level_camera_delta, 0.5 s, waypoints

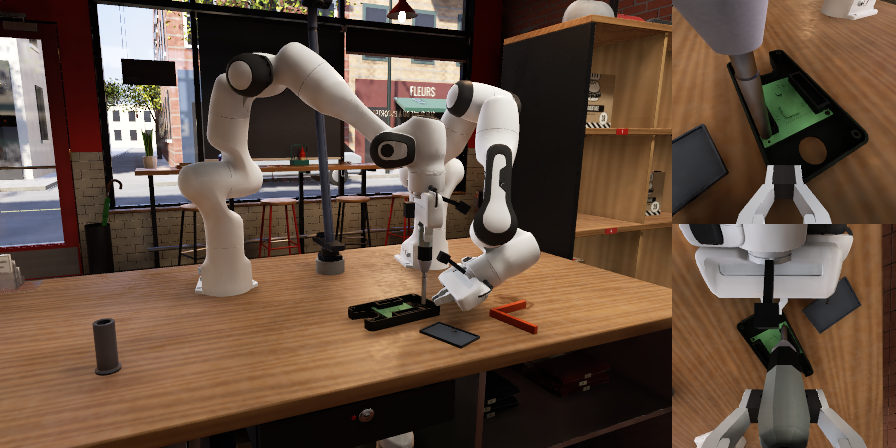R 220 233 1098, 1 100 0, 4 0 -100, 33. L 264 410 1118, -86 51 -2, -3 0 100, 0. Camera 451, 0 18 98, 100 0 0

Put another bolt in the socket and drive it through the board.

R500511500500500500467 L500504501500500500501
